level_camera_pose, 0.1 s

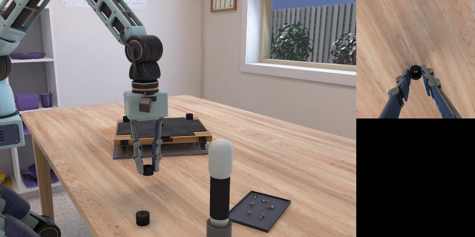R -79 314 821, 0 100 0, -94 0 -34, 26. Base. Camera 375, 0 24 97, 100 1 0
R480578455500600500406500466026 B500500500

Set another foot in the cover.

R478572461500600500406500466000
